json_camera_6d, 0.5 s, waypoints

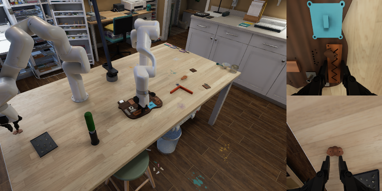R -763 183 964, -3 78 63, 90 -26 36, 22. L -11 89 1131, -3 77 64, 58 53 -62, 31. Camera 826, 2 -78 -63
{"right": {"position": [-0.763, 0.183, 0.964], "rotation": [-0.443, -0.573, 0.689, 0.896, -0.259, 0.361], "gripper": 0.022}, "left": {"position": [-0.011, 0.089, 1.131], "rotation": [0.814, -0.355, 0.459, 0.580, 0.532, -0.617], "gripper": 0.031}}

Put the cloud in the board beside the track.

{"right": {"position": [-0.765, 0.196, 0.984], "rotation": [-0.433, -0.575, 0.694, 0.901, -0.253, 0.353], "gripper": 0.022}, "left": {"position": [-0.011, 0.089, 1.132], "rotation": [0.814, -0.354, 0.461, 0.580, 0.531, -0.617], "gripper": 0.020}}
